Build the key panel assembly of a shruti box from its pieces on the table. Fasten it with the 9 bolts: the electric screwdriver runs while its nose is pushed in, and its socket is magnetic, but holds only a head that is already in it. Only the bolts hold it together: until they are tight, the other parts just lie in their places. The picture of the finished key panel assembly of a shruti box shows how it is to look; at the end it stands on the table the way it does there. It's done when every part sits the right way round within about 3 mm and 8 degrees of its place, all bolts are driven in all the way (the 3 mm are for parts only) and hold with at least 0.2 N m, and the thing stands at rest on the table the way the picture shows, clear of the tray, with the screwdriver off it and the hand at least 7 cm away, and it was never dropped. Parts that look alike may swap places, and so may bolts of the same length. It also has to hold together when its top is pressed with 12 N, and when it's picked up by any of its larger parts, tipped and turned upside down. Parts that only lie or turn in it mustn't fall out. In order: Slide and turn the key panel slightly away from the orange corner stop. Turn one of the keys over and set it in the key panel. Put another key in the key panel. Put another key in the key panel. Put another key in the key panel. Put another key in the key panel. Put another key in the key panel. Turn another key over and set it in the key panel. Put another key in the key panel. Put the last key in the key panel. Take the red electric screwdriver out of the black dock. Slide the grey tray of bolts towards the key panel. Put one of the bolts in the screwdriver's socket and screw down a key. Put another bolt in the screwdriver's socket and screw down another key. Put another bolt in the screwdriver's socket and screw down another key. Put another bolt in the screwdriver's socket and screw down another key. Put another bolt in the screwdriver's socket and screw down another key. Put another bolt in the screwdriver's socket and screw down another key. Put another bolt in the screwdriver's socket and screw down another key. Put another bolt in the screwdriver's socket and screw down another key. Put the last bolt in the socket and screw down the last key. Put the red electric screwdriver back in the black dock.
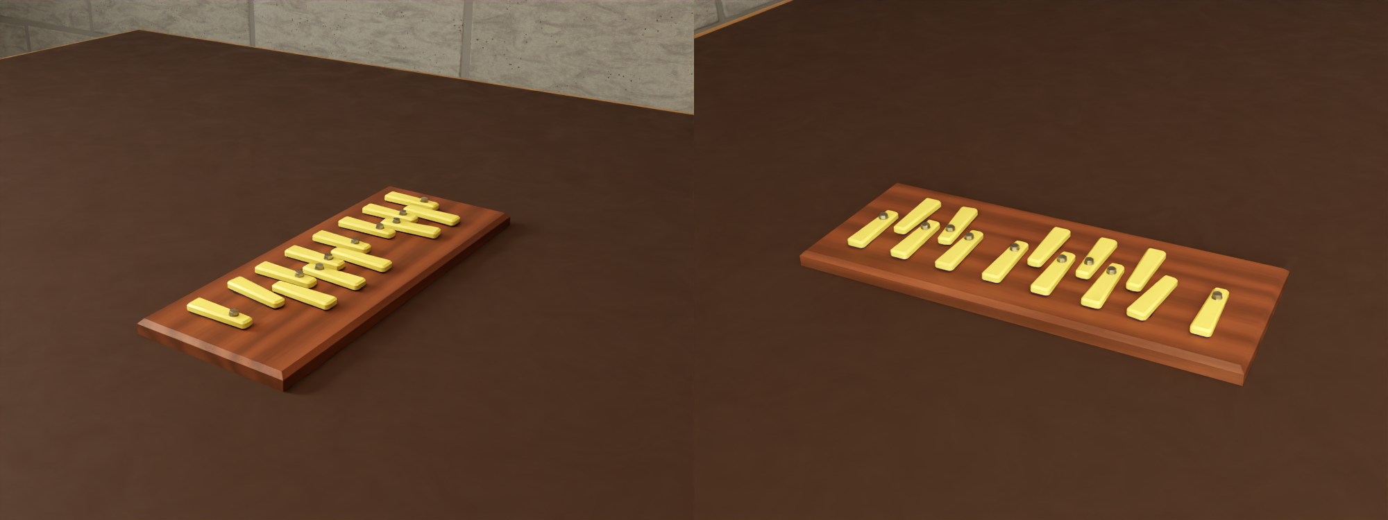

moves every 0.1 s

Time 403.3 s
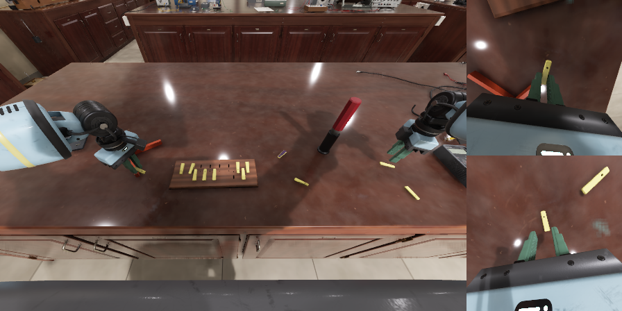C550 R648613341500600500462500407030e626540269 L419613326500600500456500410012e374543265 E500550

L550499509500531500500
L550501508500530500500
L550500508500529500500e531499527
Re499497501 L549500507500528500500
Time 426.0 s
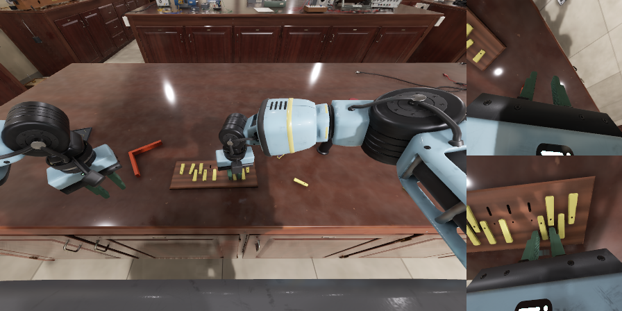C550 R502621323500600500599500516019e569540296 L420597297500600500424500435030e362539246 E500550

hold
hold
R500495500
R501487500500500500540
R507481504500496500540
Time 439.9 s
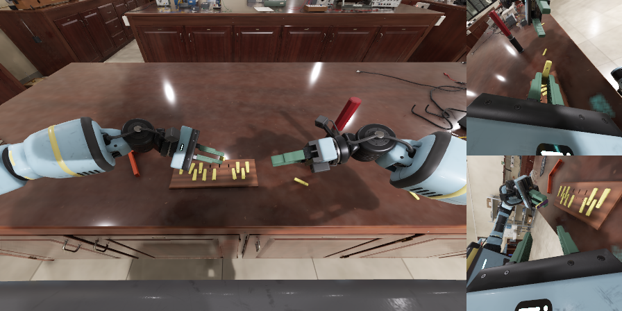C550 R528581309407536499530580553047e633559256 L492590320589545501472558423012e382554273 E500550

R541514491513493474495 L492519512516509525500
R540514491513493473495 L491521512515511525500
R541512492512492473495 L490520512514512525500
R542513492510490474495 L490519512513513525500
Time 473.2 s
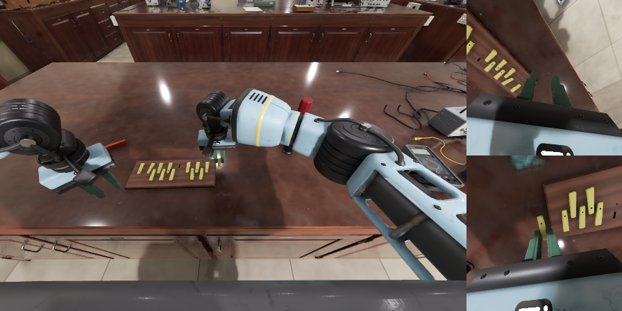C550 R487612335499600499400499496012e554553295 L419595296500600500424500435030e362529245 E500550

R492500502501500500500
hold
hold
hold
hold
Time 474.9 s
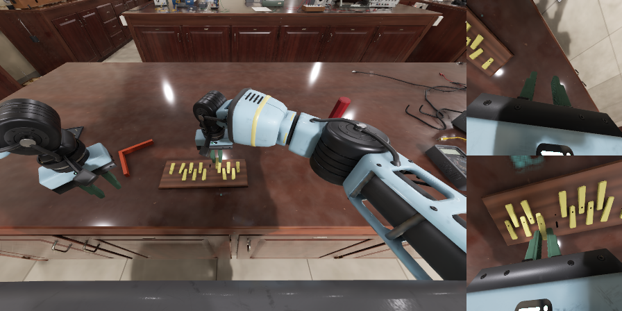C550 R486612335500600500400500496012e550553294 L419595296500600500424501435030e361530245 E500550

B500519500
B500513500
hold
hold
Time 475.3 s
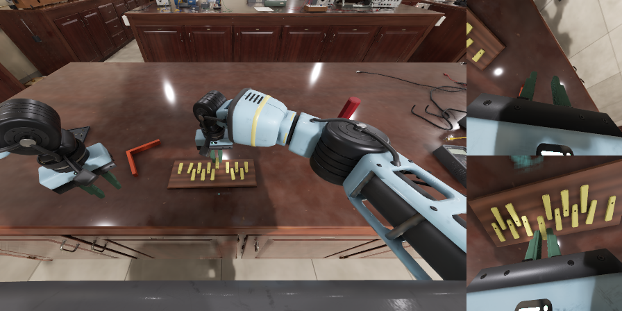C550 R486612335500600500400500496012e552553294 L419595296501600500424501435030e362530245 E500550

hold
hold
hold
hold
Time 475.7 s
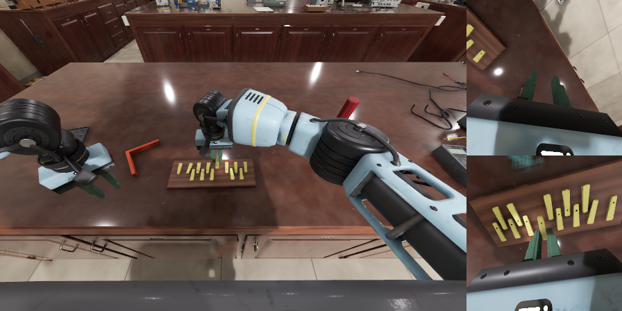C550 R486612335500600500400500496012e552553294 L419595296500600500424500435030e362530244 E500550

hold
hold
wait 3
R500501500
R500505500
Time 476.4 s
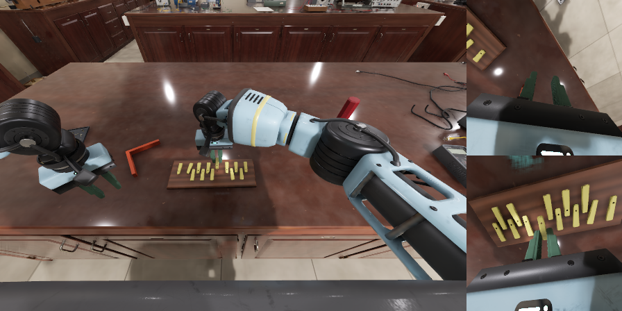C550 R486613335500600500400500496012e552553294 L419595296500600500424500435030e362530244 E500550

R499510500
R499512500
R499512500
R499510500
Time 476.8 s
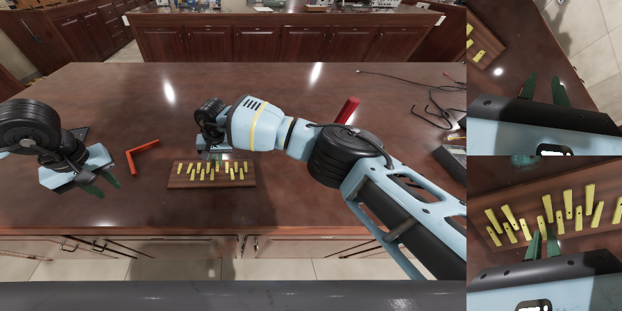C550 R486618335500600500400500496012e551555294 L419595296500600500424500435030e362530244 E500550

R499507500
hold
hold
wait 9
R501501500
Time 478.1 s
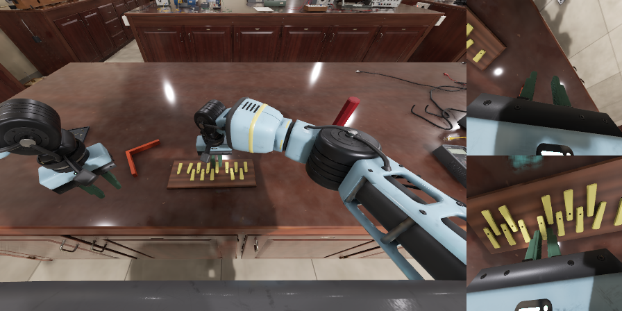C550 R485619335500600500400500496012e550556293 L419595296500600500424500435030e362530244 E500550

hold
R501502500
R500503500
R500504500
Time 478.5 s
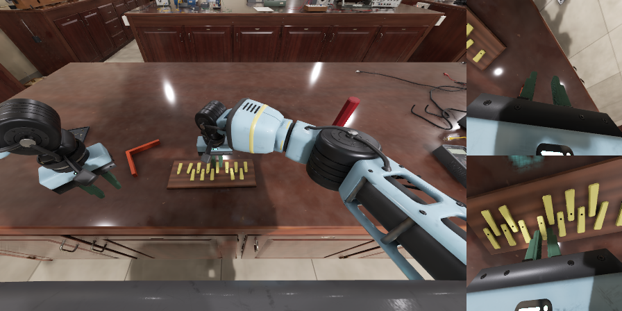C550 R486620335500600500400500496012e550557293 L419595296500600500424500435030e362530244 E500550

R500503500
R500500500
hold
hold
hold
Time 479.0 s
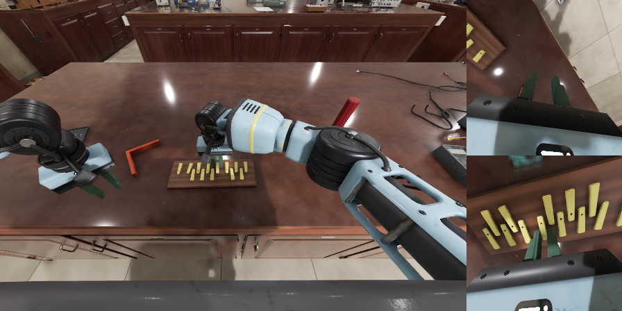C550 R486620335500600500400500496012e550557293 L419595296500600500424500435030e362530244 E500550

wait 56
R500500500500500500515
R500500500500500500507
hold
hold
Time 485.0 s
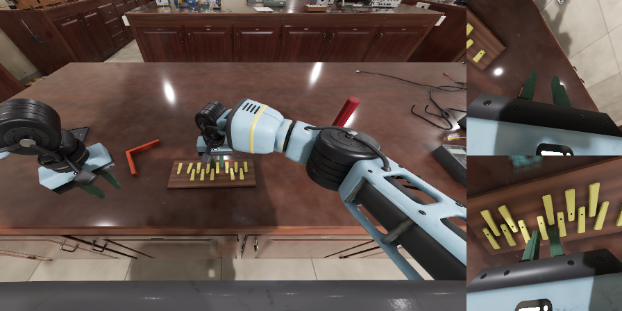C550 R486620335500600500400500496019e550557293 L419595296500600500424500435030e362530244 E500550

L500500500500500500495
R500495500
R500488500500500500537 L498501501500500500495
R505481500500504500500
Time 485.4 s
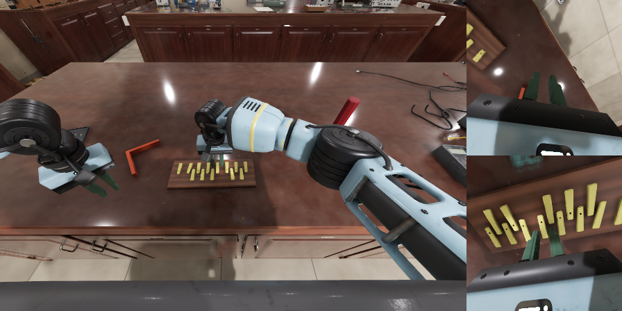C550 R486617335499600500400499496026e551555294 L418595296500600500424500435020e362530244 E500550

R513477499500510500500 L499500501500500501495
R525475497500518500500 L500500500
R536475496500525500500 L501500500500500500497
R542476495499530500500
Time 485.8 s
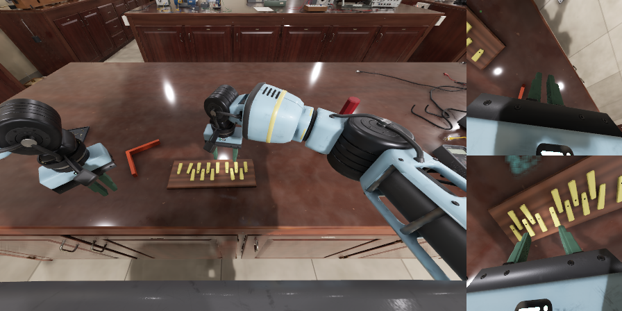C550 R496607334499600501402499521056e563551295 L418595296500600500424500435012e362530245 E500550

R544478494499533500500
R545479494500534500500
R546479494500534500500
R546479494499534500500
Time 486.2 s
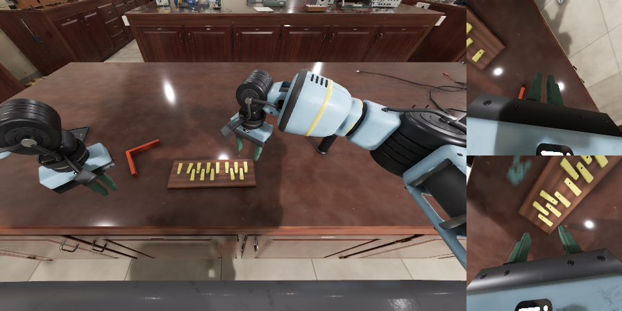C550 R513599332499600501420499560056e583548294 L418595296500600500424500435012e362530245 E500550

R546479495499534500500
R546479495499534500500
R545479494499534500500
R545479494499533500500
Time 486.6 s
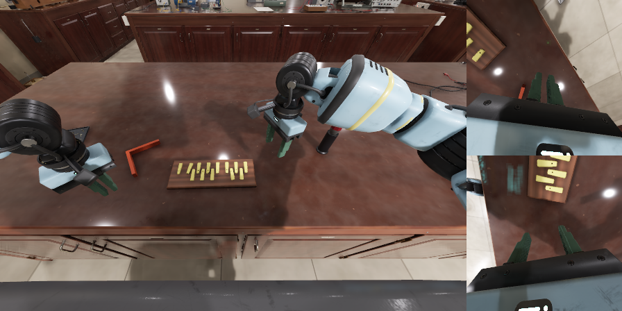C550 R533589330499600500460499592056e600545288 L418595296500600500424500435012e362530245 E500550

R545479493500533500500
R546479493500534499500
R546479494499534499500
R545479494499533500500e529487478
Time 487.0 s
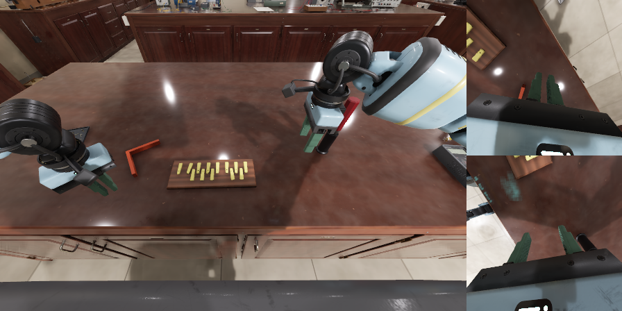C550 R555579327500600500516500599056e614541280 L418595296500600500424500435012e362530245 E500550

R545479494500533500500e529481476
R546478494500534500500 Le500500500
R546478494499534500500
R546477496500534500500 L500499501
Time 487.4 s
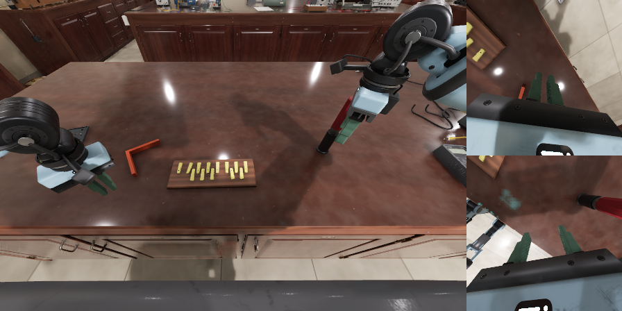C550 R575569324499600501562500579056e625534269 L418595296500600501424500435012e362529245 E500550

R546482495499533499500
R540481506500529499500e509489487
R532485522500524500500 Le500499500
R521490537500516500500e486488515
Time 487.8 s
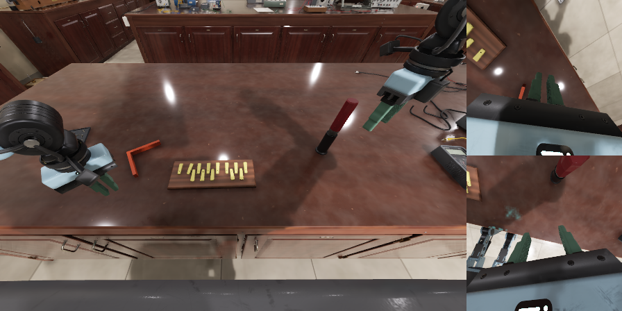C550 R590563326500600500588500548056e629532265 L418596297500600500424500435012e362530245 E500550

R511497545500507499500 Le500503500
R503497547501502499500e470490530
R499502542
R498497537
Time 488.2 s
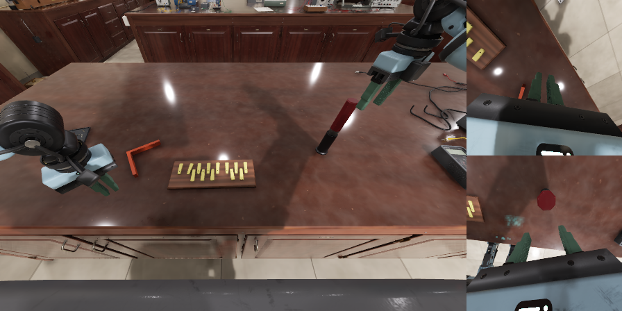C550 R595561344499600500593501537056e618528276 L418596297500600500424500435012e362530245 E500550

R499502531
R499501525
R499501519
R499500511
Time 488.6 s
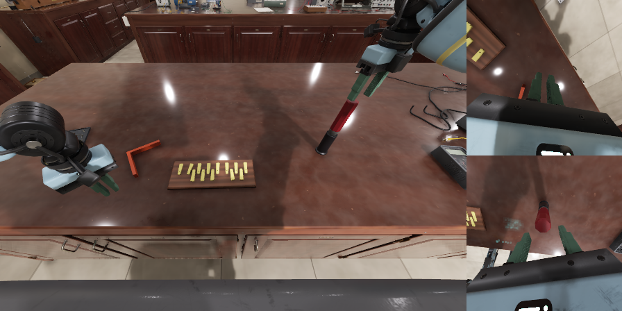C550 R595562357500600500593500538056e607527284 L418597297500600500424500435012e362530245 E500550

R499500504
hold
hold
hold
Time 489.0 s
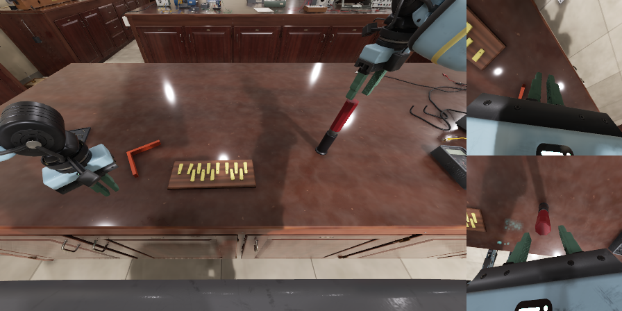C550 R594562358500600500592500538056e605526284 L418597297500600500424500435012e362530245 E500550

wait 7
R500501500
R499506500500505500500
R499513499500511500500
R499522499500512500500
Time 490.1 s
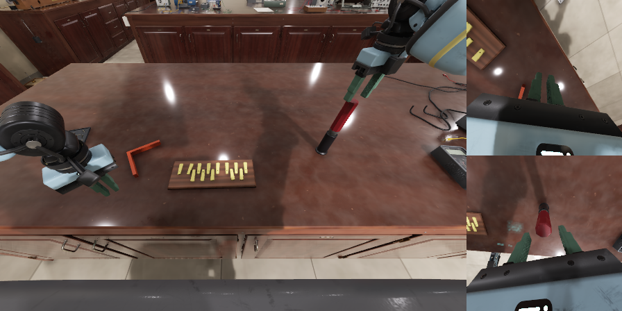C550 R594565358500600500595500531056e606528284 L418597297500600500424500435012e362530245 E500550

R499528499500510500500
R499531500500506500500
R500529500
R500525500
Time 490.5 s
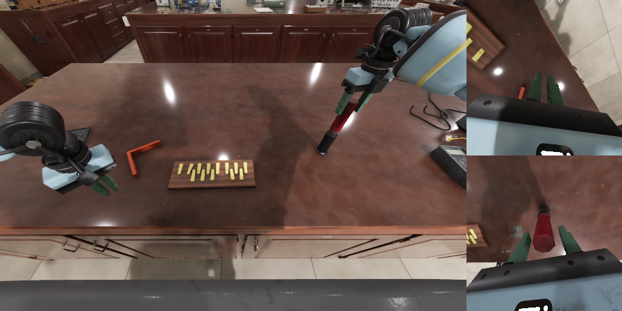C550 R594577358500600500598500521056e609534283 L418597297500600500424500435012e362530245 E500550

R499521500
R499515500
R500511500
R500506500
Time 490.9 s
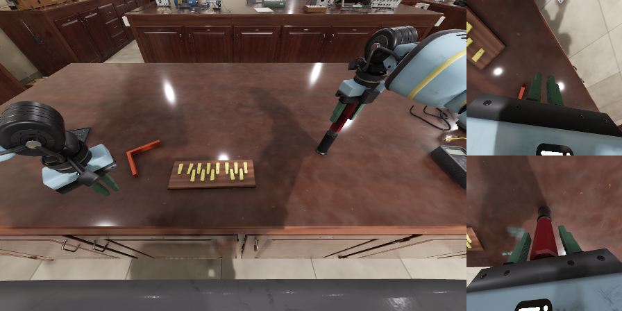C550 R594584358500600500598500521056e610538283 L418597297500600500424500435012e362530245 E500550

hold
hold
R500500500500501500460
R500500500500501500460
